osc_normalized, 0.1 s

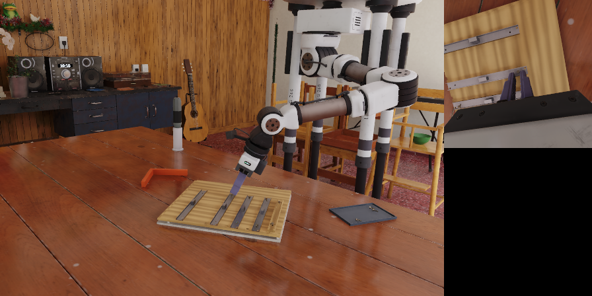R 700 -17 46, 16 -37 -92, -92 -39 0, 11. Base. Camera 1498 557 439, -76 -60 -27, -62 78 2

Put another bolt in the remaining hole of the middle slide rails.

[-0.042, 0.100, 0.046, 0.109, 0.047, 0.000, 0.80, 0.000, 0.000, 0.000]
